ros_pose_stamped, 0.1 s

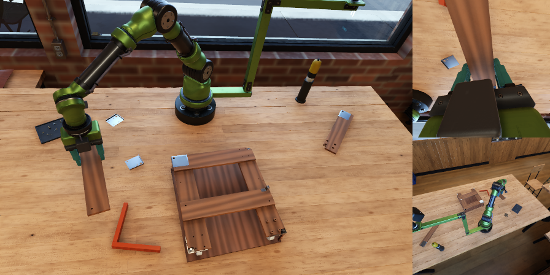R 312 -350 112, 0 0 -100, 26 -97 0, 55. Camera 837 -120 778, -66 14 -74, 12 99 8
pose: {position: {x: 0.3116, y: -0.3496, z: 0.1124}, orientation: {x: 0.991, y: 0.131, z: 0.001, w: 0.002}}
gripper: {position: 0.0551}

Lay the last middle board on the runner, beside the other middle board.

pose: {position: {x: 0.3308, y: -0.3062, z: 0.1185}, orientation: {x: 0.975, y: 0.221, z: 0.001, w: 0.000}}
gripper: {position: 0.0465}
